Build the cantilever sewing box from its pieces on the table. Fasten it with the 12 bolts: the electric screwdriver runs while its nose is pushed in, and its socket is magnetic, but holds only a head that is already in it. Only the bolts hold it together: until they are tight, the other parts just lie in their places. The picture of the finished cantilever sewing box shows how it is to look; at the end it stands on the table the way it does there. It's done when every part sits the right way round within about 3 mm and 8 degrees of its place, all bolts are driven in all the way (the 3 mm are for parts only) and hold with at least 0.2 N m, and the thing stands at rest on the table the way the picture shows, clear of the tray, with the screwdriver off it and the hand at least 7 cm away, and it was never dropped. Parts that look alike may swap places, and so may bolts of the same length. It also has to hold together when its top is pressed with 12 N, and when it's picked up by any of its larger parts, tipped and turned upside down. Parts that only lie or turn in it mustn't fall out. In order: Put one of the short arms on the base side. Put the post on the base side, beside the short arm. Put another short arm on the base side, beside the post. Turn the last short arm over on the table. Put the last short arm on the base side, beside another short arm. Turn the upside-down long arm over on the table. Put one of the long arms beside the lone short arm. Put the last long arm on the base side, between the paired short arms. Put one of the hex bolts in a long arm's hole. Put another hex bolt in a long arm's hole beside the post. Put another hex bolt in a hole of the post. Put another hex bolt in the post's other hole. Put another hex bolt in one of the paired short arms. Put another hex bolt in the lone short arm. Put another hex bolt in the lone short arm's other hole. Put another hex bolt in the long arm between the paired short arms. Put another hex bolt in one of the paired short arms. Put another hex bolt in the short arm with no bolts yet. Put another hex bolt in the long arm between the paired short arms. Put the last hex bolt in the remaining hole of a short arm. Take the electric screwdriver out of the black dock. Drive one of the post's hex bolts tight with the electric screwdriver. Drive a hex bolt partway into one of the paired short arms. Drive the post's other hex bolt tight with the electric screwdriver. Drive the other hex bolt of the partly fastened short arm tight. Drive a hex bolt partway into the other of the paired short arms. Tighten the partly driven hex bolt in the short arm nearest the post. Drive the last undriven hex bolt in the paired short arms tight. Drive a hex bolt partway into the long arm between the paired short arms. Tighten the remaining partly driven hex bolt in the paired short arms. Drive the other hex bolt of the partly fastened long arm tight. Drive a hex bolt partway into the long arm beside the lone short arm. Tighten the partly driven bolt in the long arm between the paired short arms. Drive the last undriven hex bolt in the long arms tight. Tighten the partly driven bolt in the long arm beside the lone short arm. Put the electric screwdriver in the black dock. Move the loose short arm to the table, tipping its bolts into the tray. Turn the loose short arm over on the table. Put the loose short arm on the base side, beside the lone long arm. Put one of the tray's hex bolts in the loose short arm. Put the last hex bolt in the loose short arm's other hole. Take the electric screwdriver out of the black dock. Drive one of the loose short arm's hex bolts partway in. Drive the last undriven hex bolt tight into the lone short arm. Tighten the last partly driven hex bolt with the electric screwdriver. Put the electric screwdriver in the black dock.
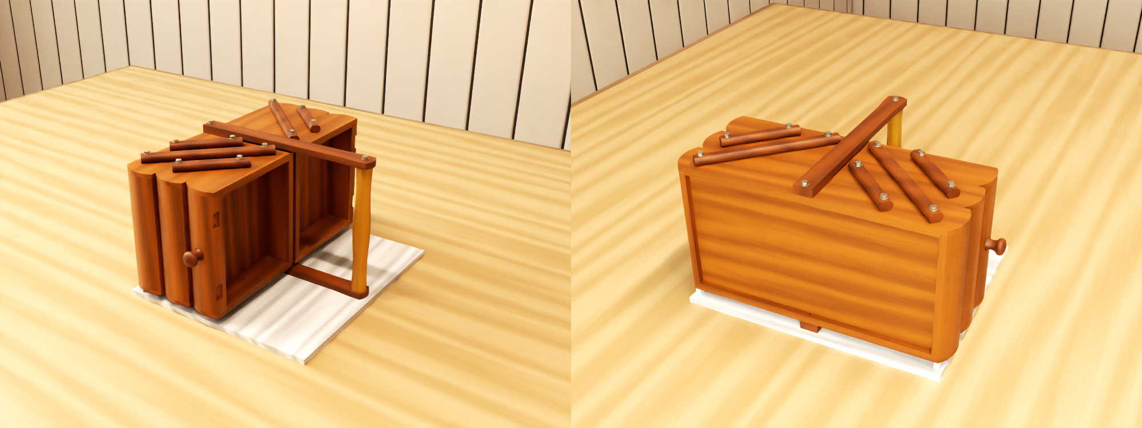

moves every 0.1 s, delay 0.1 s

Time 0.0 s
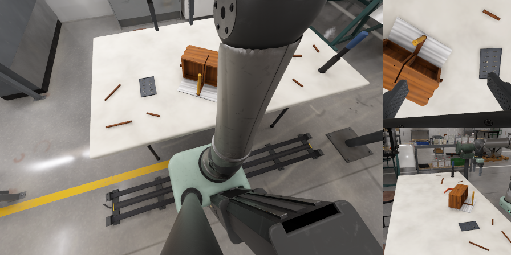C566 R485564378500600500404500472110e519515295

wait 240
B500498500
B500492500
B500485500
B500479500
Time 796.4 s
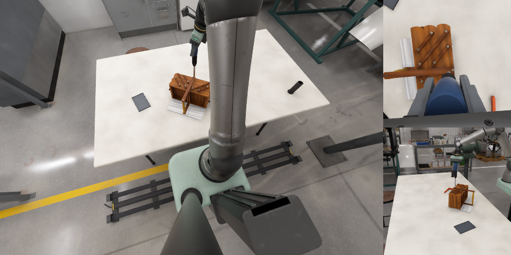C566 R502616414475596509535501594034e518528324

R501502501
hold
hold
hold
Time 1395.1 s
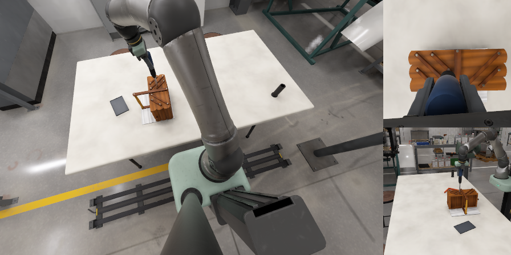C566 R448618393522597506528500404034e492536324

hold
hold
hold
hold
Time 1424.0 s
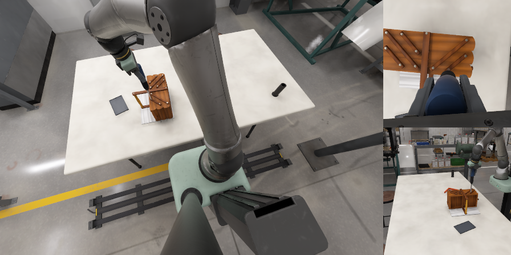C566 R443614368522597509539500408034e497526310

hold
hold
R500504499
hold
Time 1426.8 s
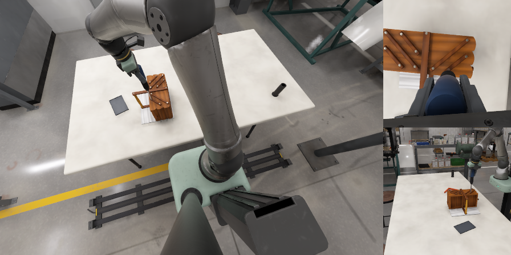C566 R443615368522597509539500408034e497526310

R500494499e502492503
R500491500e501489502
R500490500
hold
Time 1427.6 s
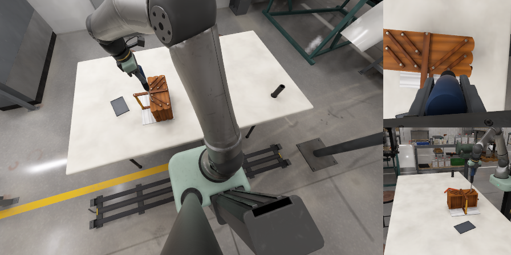C566 R443615367521597509539500408034e497526311

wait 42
R500498499500499500500
R501495499500496500500
R505493497500493500500
R512494492500490500500
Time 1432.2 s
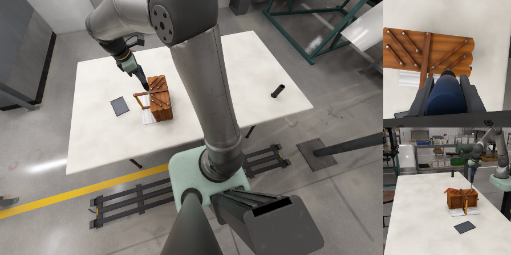C566 R444614367521597510544500410034e499525310

R517497488500489500500
R516498488500490500500
R513499491500491500500
R510500493500493500500
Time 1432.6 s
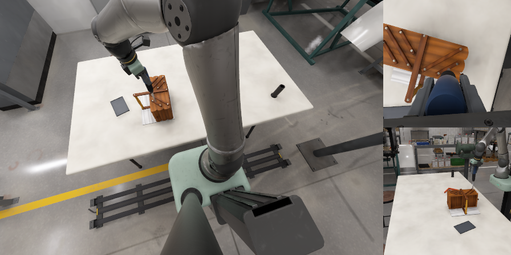C566 R451614362519597514558500419034e505521304

R507501495500495500500
R504501497500496500500
R501501499500497500500
R500500500500497500500
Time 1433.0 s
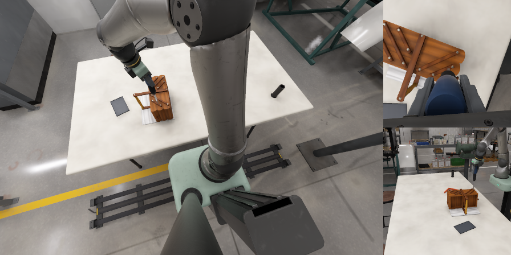C566 R452614361518597515563500422034e507520302

R500500500
R500501499
hold
hold
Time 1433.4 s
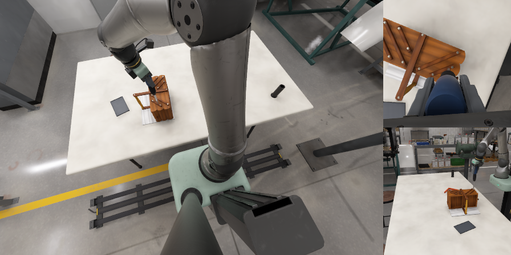C566 R452615361518597515564500423034e507520302

R500499500
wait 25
R501499499
R503499498
R504499498
R504500498
R504500499
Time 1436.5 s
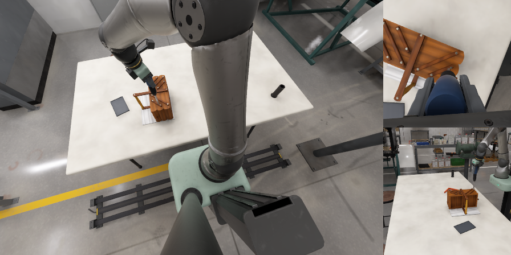C566 R454615360518597515564500423034e508519301

R504499499
R503499499
R502499499
R501499499
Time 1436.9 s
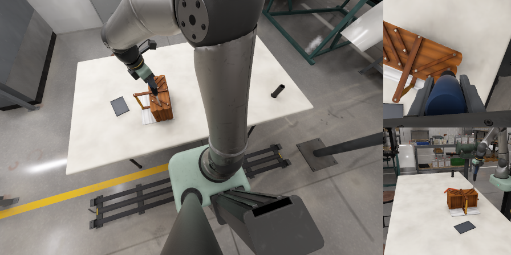C566 R455615360518597515564500423034e508519300

hold
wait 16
R500500500
R500502500
R500503500
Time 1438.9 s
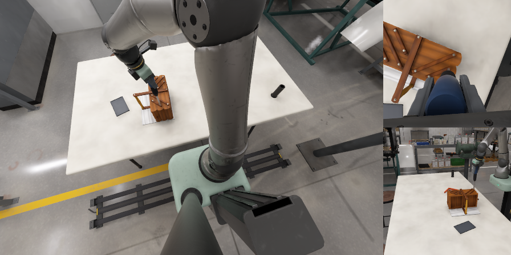C566 R455616360518597515564500423034e508519300

R500502500
hold
hold
hold
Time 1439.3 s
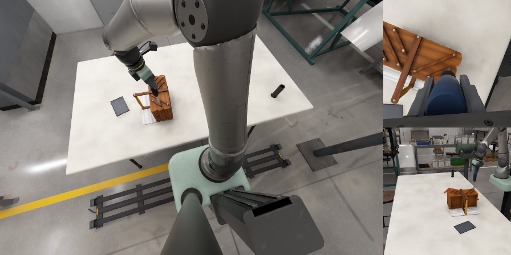C566 R455616360518597515564500423034e508519301

hold
hold
hold
hold
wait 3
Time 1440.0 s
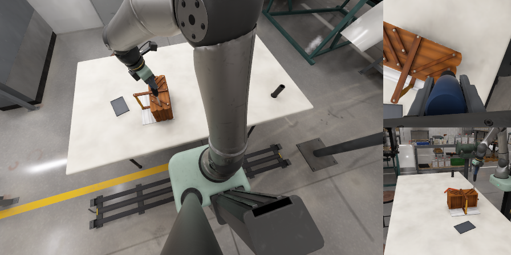C566 R455616360518597515564500423034e508519301

hold
hold
hold
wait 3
R502501501
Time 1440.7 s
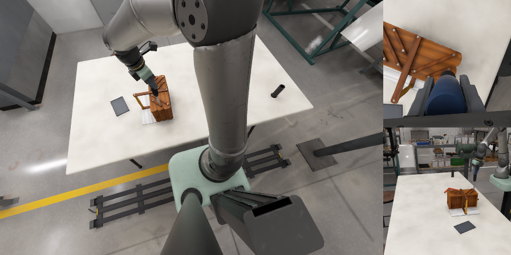C566 R455616360518597515564500423034e508519301

R503502502
R503502503
hold
R500501499
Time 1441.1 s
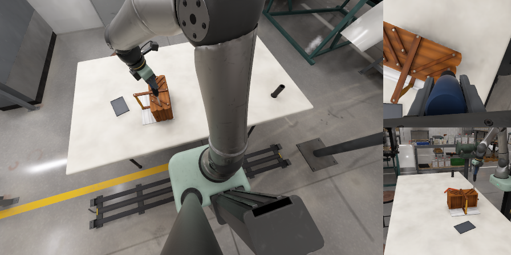C566 R456617360517598514564500423034e508519301

R498501497
R498502497
hold
R501501502
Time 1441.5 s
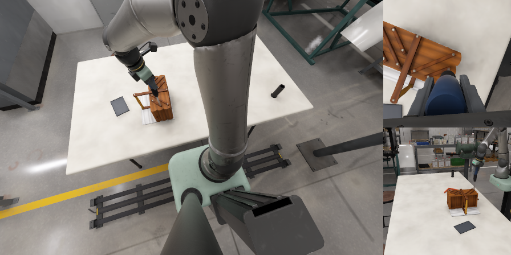C566 R455617359517597515564501423034e508519301

R502500505
R502501505
hold
R500500499
